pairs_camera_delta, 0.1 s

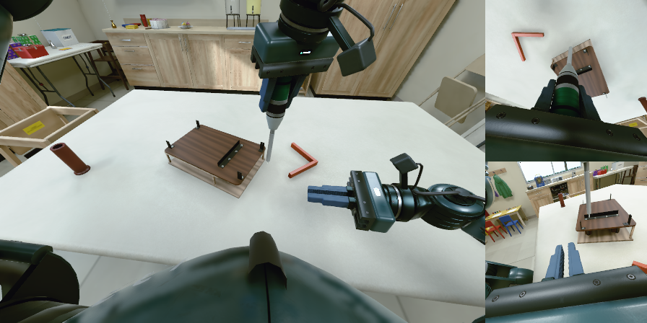R 155 71 353, -93 -3 36, 28 -68 68, 9. L 63 -114 313, -10 45 89, -95 22 -22, 37. Base. Head 6 45. Camera 440, 0 -71 -71

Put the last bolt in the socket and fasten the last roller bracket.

R: position x=+31 y=+1 z=-11 rotation rx=+0.2 ry=-0.2 rz=+0.0 grip=+1 | L: position x=-2 y=-30 z=+40 rotation rx=+0.0 ry=+2.5 rz=+2.5 grip=-37 | base forward=+0 left=+0 turn_left=+0.0 | head pan=+0.2 tilt=+0.2
